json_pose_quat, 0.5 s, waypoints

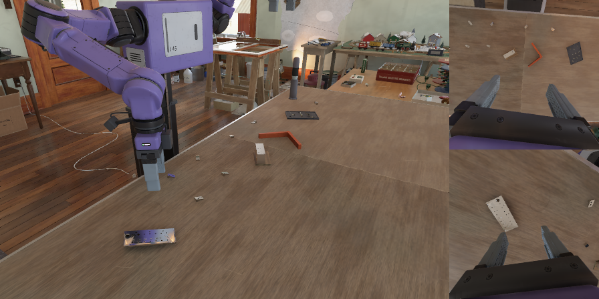R 504 -471 140, 1 2 -100, -66 75 1, 68. L 490 86 491, 0 0 -100, 0 100 0, 94. Base. Camera 1032 -851 524, -57 69 -45, 77 64 0
{"right": {"position": [0.504, -0.471, 0.140], "rotation": [0.005, -0.353, 0.935, 0.006], "gripper": 0.068}, "left": {"position": [0.490, 0.086, 0.491], "rotation": [0.001, 0.000, 1.000, 0.000], "gripper": 0.094}, "base": [0.000, 0.000, 0.000]}

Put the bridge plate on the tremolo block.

{"right": {"position": [0.534, -0.530, 0.054], "rotation": [-0.049, -0.451, 0.890, -0.057]}, "left": {"rotation": [0.000, 0.001, 1.000, 0.000]}}
